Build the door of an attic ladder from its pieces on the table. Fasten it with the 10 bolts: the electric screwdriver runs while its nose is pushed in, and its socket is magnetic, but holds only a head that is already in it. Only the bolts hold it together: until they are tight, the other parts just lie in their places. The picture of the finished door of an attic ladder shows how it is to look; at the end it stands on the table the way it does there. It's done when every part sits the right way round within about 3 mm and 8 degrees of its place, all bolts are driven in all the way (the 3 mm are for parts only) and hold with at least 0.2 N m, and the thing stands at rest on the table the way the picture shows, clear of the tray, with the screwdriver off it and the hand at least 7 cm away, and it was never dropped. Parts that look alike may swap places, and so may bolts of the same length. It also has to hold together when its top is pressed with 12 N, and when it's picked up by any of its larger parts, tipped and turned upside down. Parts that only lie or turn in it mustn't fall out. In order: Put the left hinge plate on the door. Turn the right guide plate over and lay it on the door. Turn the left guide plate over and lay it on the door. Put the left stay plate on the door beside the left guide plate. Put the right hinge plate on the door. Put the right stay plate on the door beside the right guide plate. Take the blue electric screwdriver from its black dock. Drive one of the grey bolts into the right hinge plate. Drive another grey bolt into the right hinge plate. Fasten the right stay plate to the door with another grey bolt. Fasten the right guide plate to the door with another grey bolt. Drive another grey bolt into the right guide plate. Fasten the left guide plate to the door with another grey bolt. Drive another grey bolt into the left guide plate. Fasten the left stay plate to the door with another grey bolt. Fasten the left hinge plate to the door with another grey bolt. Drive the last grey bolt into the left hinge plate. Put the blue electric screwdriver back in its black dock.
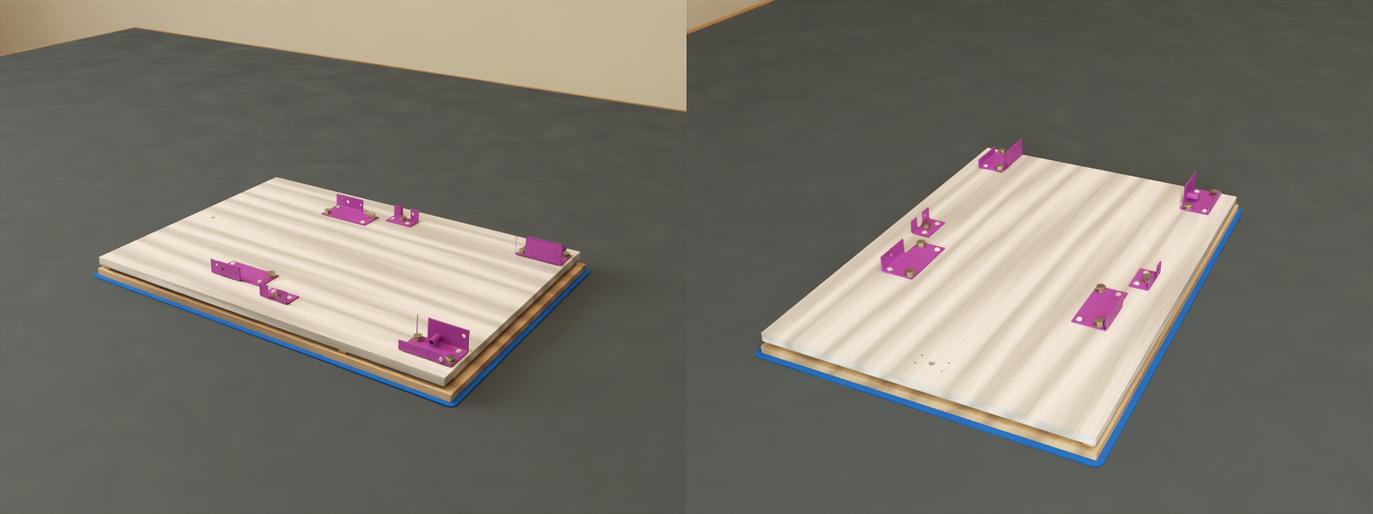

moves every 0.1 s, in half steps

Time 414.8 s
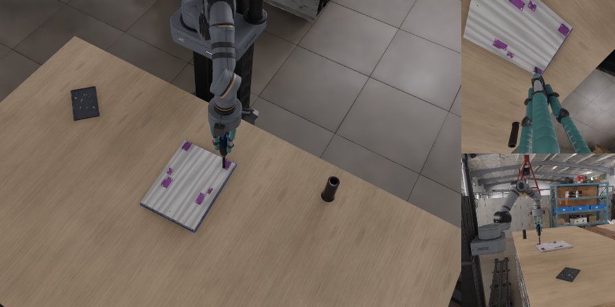C557 R501828468499600499429500570030e496730523

hold
hold
hold
hold
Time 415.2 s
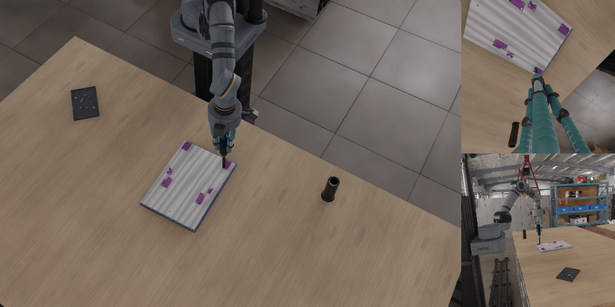C557 R501828468499600499429500570030e496730523

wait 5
R500504500
R500498500
R500486500
R499468498
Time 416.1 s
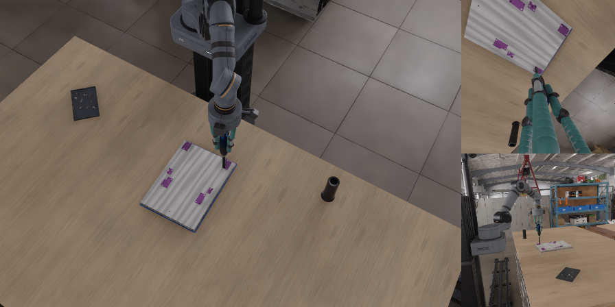C557 R501827468499600499429500570030e496729523

R500454500
R500458503
R500472500
R502486499502500499500
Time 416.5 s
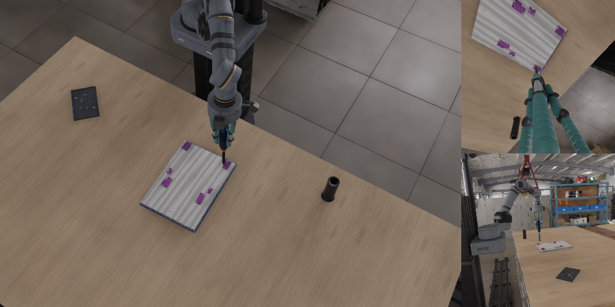C557 R500818468499600499429500570030e496727525

R500496500
hold
hold
hold
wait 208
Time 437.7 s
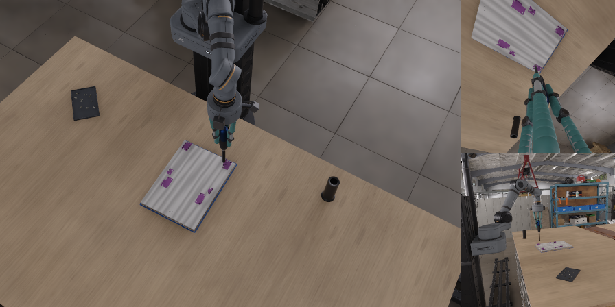C557 R500818468499600500429500570030e495727525

R495498504
R484498509
R464496519e490488517
R444494529500498500500
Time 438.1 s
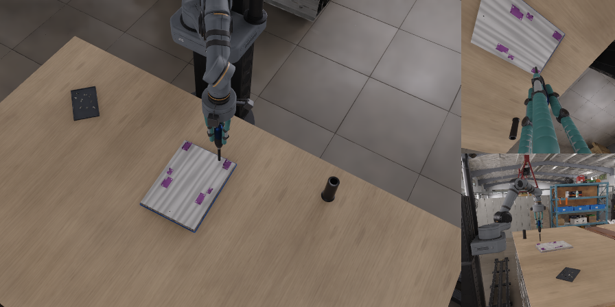C557 R495818471500600499429500570030e494726527

R430492540
R415490543501498502500
R409488545503496500500
R410486547
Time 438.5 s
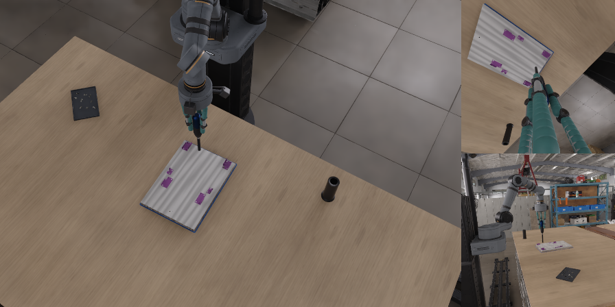C557 R477816481499600499427500568030e486721535

R409486548502498499500
R409486548500496500500
R409488548501496502500
R409488548503498500500
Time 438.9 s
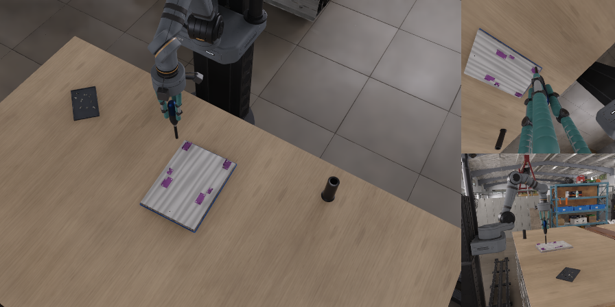C557 R457813491500600499425500566030e477718543

R409490548503498500500
R407492549503496500500
R409496548
R409502548500498500500
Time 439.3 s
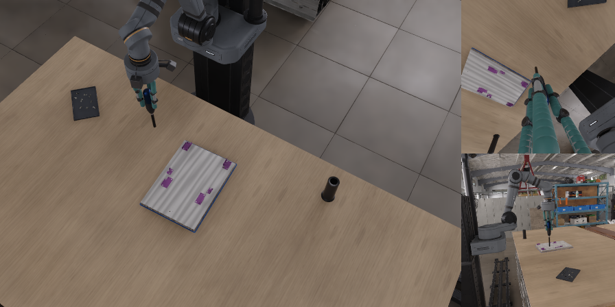C557 R436812502500600500424500565030e467717548

R410508547500496500500
R411510549
R411514549500498503500
R410516550500496503500
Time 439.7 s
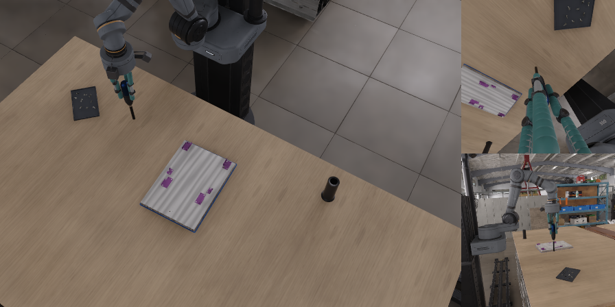C557 R419815511500600499422500563030e457717550

R409514548
R409514548500498500500
R410514547500498500500
R410516547500498503500
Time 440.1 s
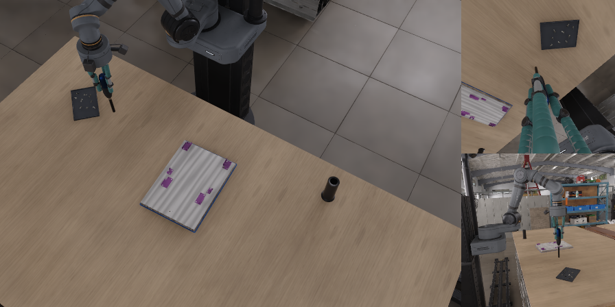C557 R396819523500600499421501561030e443719552

R412516546500496503500
R415518546e439518508
R424518542
R440518533500498503500
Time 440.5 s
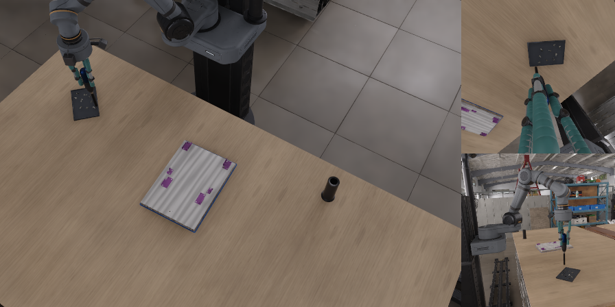C557 R380823532500600499420501560030e428723554

R458516521
R480512510
R492506503
hold
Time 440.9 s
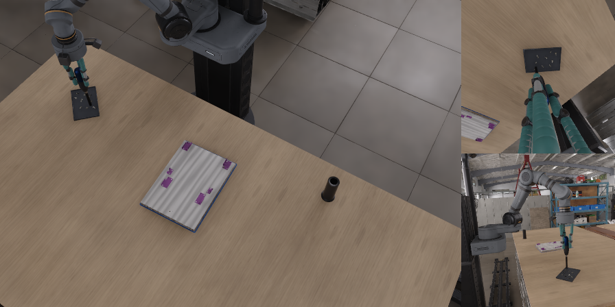C557 R374826535499600499419500559030e423724555

R501500502
hold
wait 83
R502500499
R504502499
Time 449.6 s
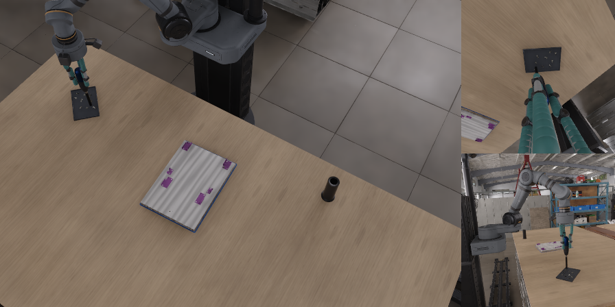C557 R374826535499600499419500559030e423725555

R506504501
R507506502
R508508501
R506508501
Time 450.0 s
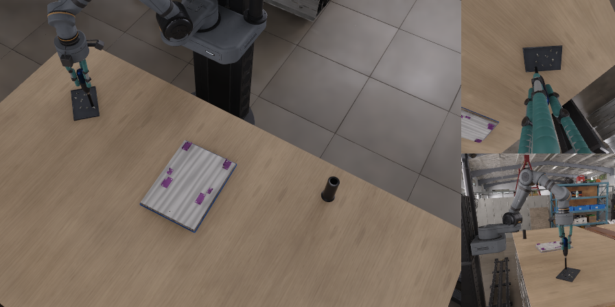C557 R376828535499600499419500559030e424724555

R502508499500502500500
R502506499499504498500
R502504493500516500500
R504502485500540500500
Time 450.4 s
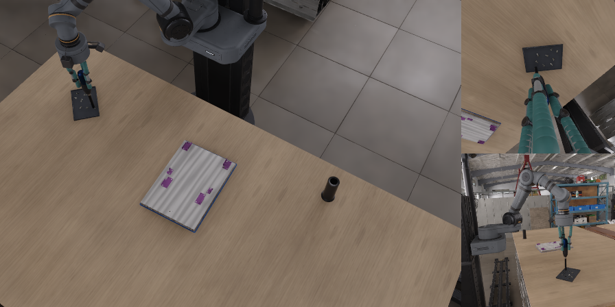C557 R376829535499600499423500564030e424725554

R506502475500560500500
R508502471500572500500
R510502473500566500500
R506498481500546500500
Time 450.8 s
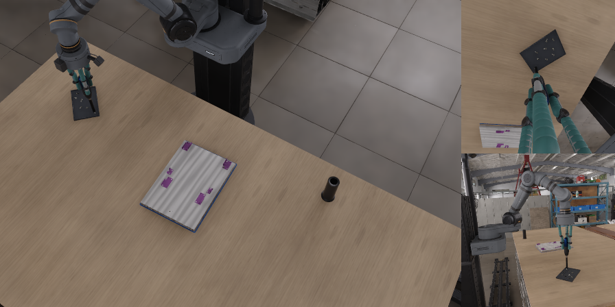C557 R378829529499600500462499592030e425726550

R501494492497526500500
R496490498497510500500
R495486504500502500500
R494488505
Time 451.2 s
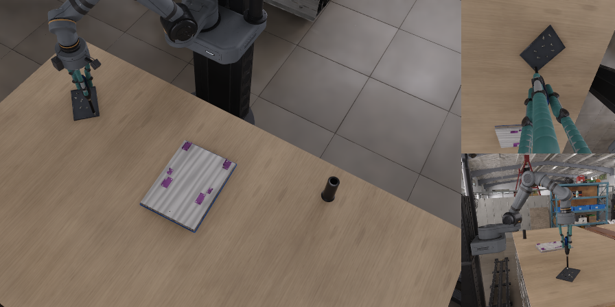C557 R377827528499600500473500596030e426726550

R495492504
hold
hold
hold
hold
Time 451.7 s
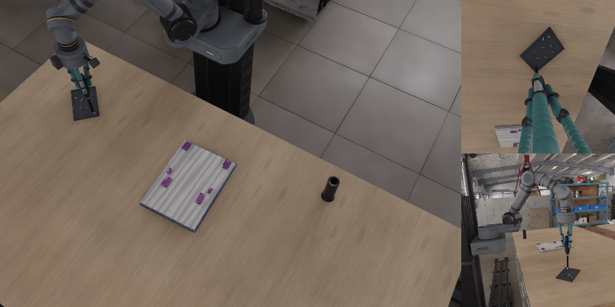C557 R377827529499600500473500596030e426726550

hold
R500498500
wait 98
R498498501
R495498506495496496500
R490498513488492491500
R480500523482486486500
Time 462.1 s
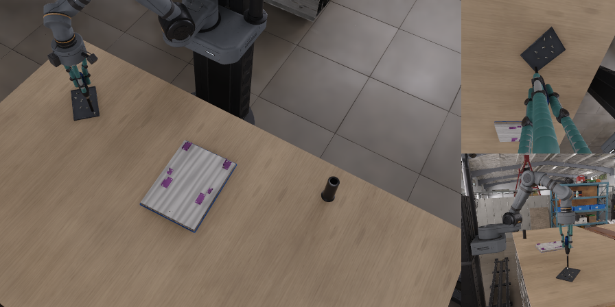C557 R375826530503600494469506595031e423726553

R472502529476480481500
R471506532472476479500
R471510534468476481500
R475514536464480485500
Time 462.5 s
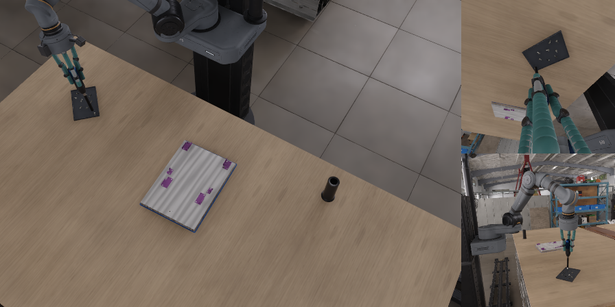C557 R369828537519596478456528586031e407731564

R477516540462482486500
R480520540460482490500
R483524538460484493500
R487526540459486495500
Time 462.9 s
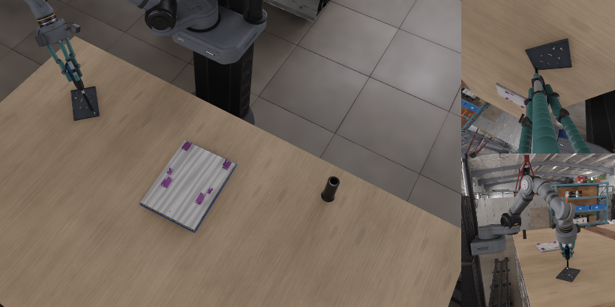C557 R364833546532581452449558564031e391739579

R492526539459488498500
R493528538458490501500
R496532535458490504500
R498532531459492505500
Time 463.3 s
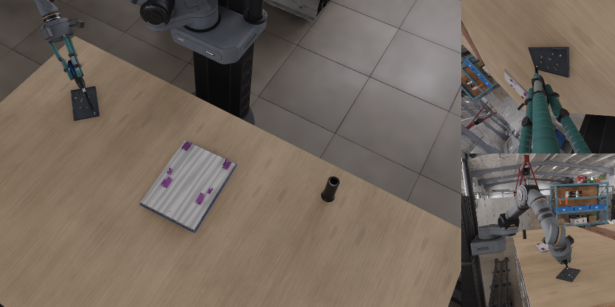C557 R363840554537563431444574538031e379752596

R500532530462496509500
R505532526463498510500
R508530524466500511500
R504528519472500509500
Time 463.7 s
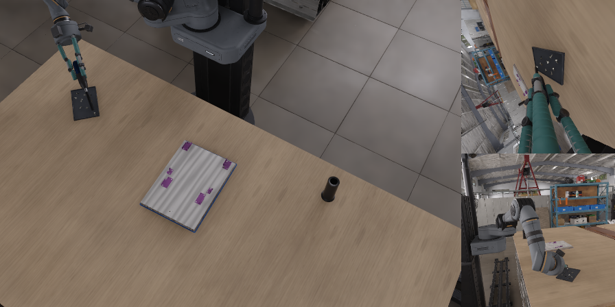C557 R364847560533544417438577516031e373766610

R504522512480500507500
R504514505490498503500
R501506502
R500502500500500500500
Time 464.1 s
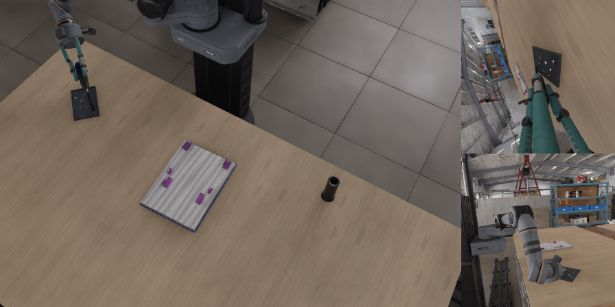C557 R365850561534539414437577510031e371773614

hold
hold
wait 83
R502500499497500500500
R502502499
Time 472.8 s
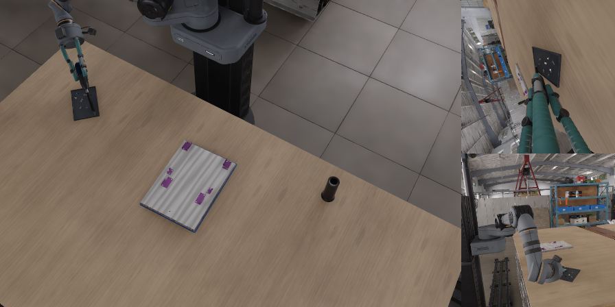C557 R365850560533538414437577510030e371773614

R502504499
R502504496
R504502495
R502502496
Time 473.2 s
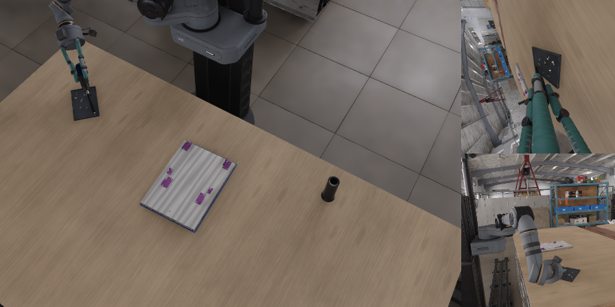C557 R365851560533538414437577509030e371774614

R502502496
R504500495
R504500495502500499500
R502498496502502496500
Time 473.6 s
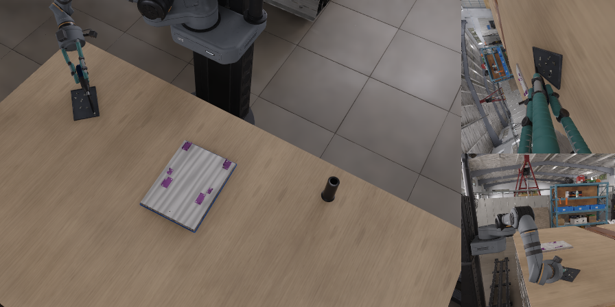C557 R365851559533538414437577509030e371774613

R502500496502504493500
R502500496504504492500
R500498497504504489500
R500498497506504488500
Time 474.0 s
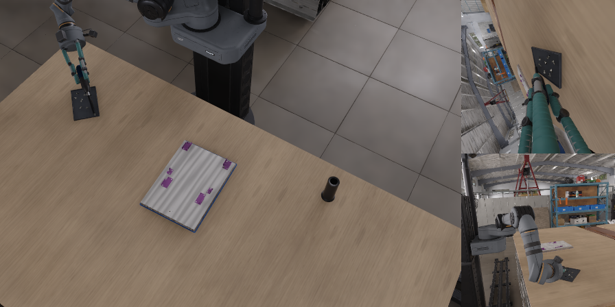C557 R366851558533538414442581513030e371774613

R500500497504504489500
R502500499504504492500
hold
R500500497
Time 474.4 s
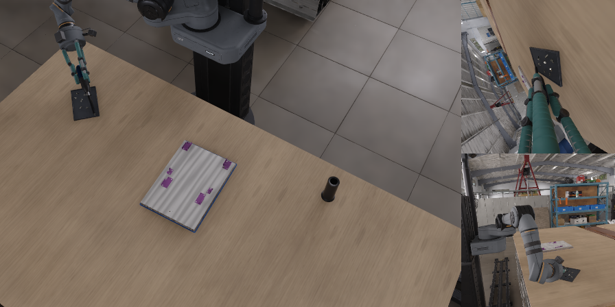C557 R366851558533538414448584517030e372773613

R500500497500500500500
hold
hold
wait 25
R500498497
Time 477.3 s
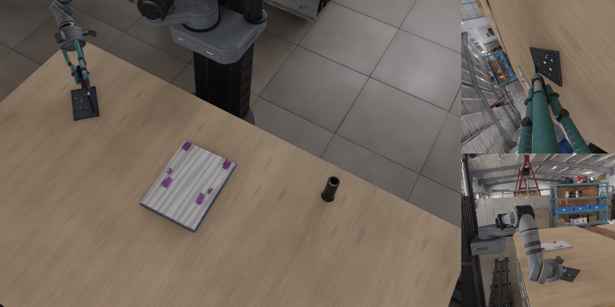C557 R366851558533538414448584517030e372773613

R500494497
R502486496
R505476494500500500500
R518470487503498498500
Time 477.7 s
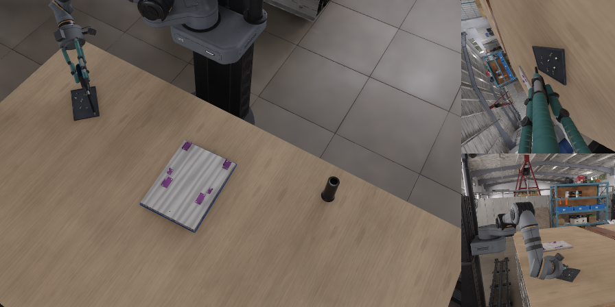C557 R367848557533540414448583518030e372770611

R529466478510496497500
R542460463516492498500
R557458450522490496500
R569458441524488495500
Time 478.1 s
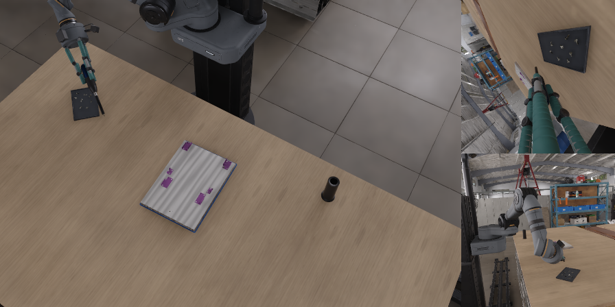C557 R377839548538551423448581528030e379754601

R572458439524486495500
R573458438525486494500
R573458438526488495500
R575460439526490498500
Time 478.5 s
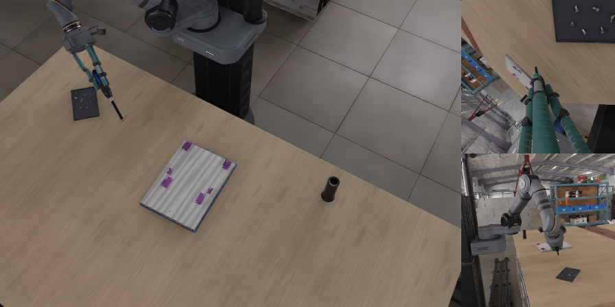C557 R393831534545565438447575540030e393738581

R577462440526492501500
R579466441525494504500
R581468445525494506500
R581468445523494508500
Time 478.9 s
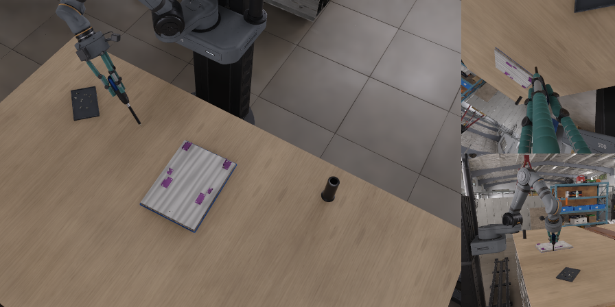C557 R411823521544578455442563551030e415725566

R581468445526494508500
R583472443526494508500
R580478443523496510500e601484457
R582482446520498510500
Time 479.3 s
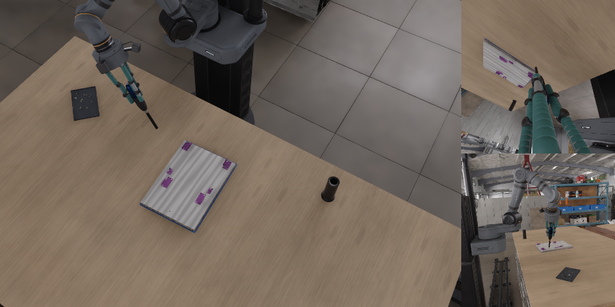C557 R429818509538588472435547560031e439719555

R586486448517500512500
R587488450515500514500
R590490450515500514500
R589492449514500515500
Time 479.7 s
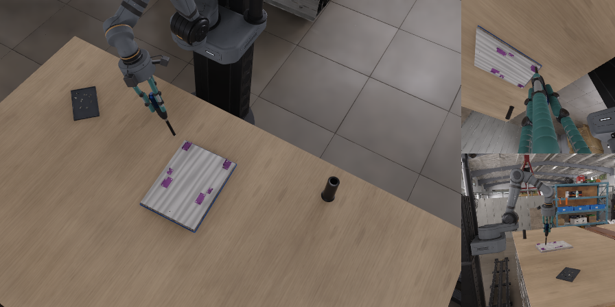C557 R448816498528595484431531565030e458717550

R587496450514500515500
R590496453511500514500
R591500455511500514500
R593502458508502514500
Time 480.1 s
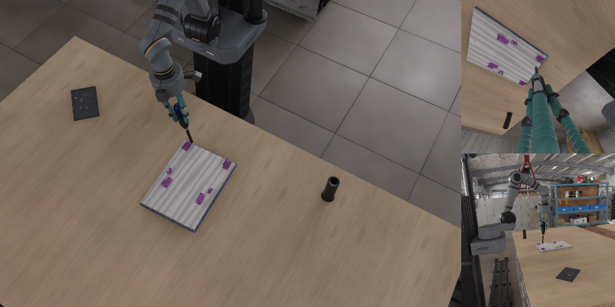C557 R466816489518598493428518567030e473718543

R596504461504502512500
R595506464501502512500
R596506465501502512500
R594508465503502510500
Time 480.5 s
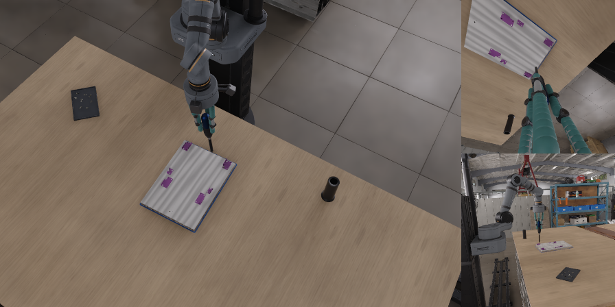C557 R489818479507600496428507569031e486720537

R592512466503502510500
R578516471502500509500
R559516479500500507500
R536514485
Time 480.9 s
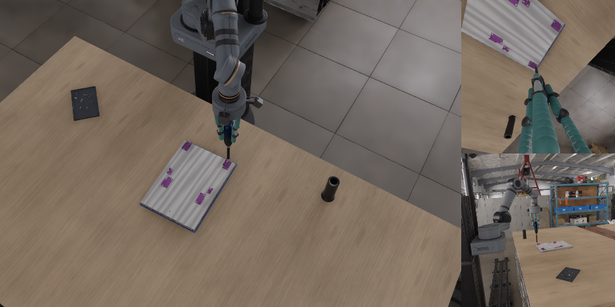C557 R504821474500600499428501569031e498725529

R517512492498500501500
R506508498
hold
hold
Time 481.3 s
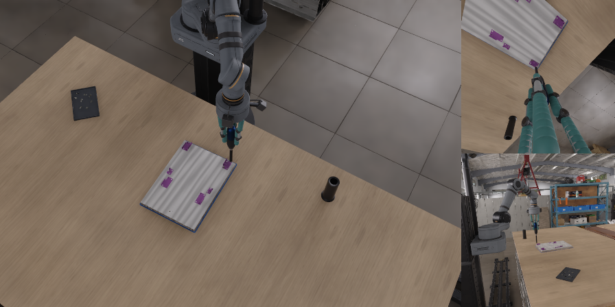C557 R507823473499600498428501569031e500726528

hold
hold
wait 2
R500498500501500502500
hold
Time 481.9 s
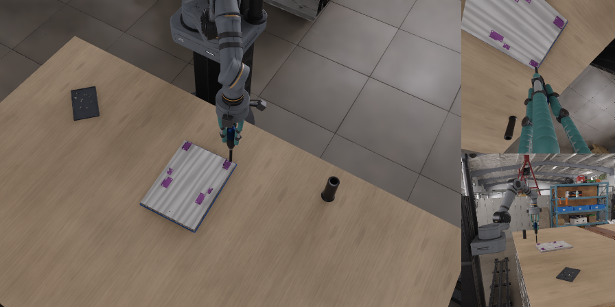C557 R506823473499600498428500569031e500726528

hold
hold
hold
hold
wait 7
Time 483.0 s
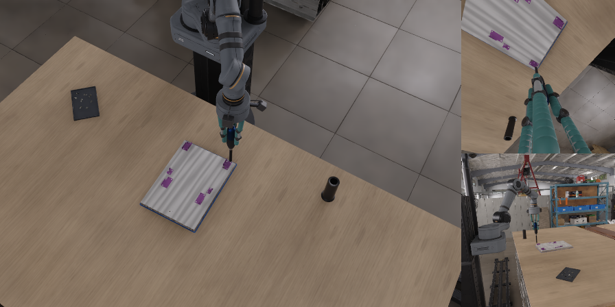C557 R506823473499600499428500569031e500726528

hold
hold
hold
hold
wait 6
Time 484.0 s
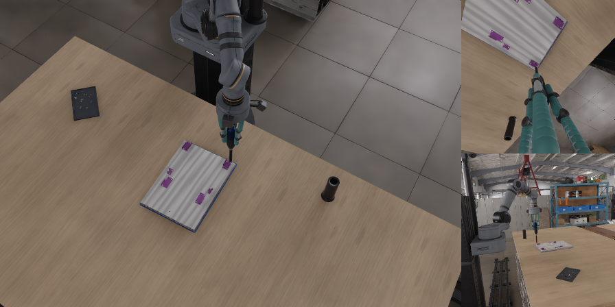C557 R506823473499600499428500569031e500726528

hold
hold
hold
hold
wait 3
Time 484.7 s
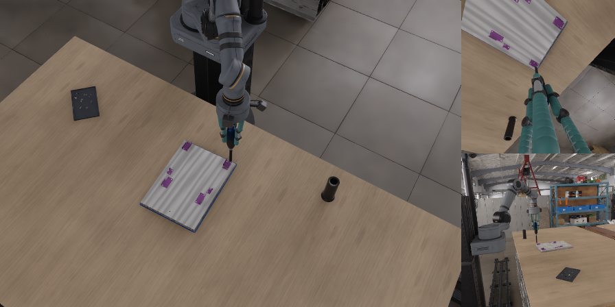C557 R506823473499600499428500569031e500726528

hold
hold
hold
hold
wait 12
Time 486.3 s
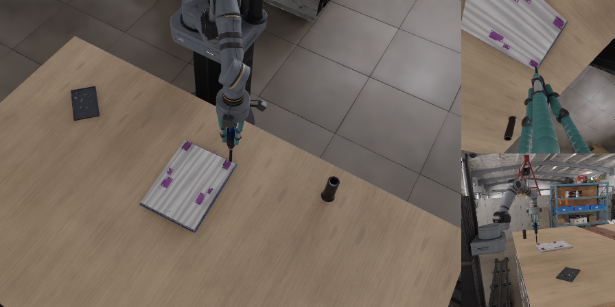C557 R506823473499600499428500569031e500726528

hold
hold
hold
hold
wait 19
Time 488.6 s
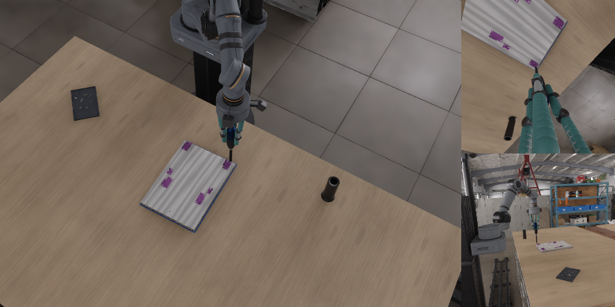C557 R506823473499600499428500569030e500726528

hold
hold
hold
hold
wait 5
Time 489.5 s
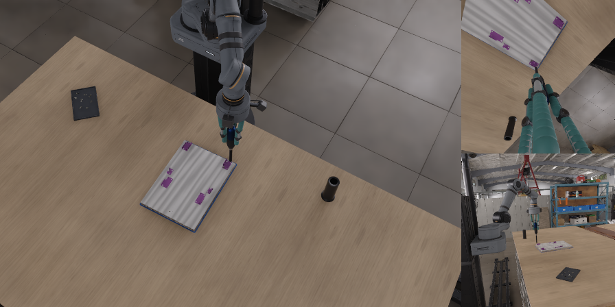C557 R506823473499600499428500569030e500726528

hold
hold
hold
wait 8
R498500501
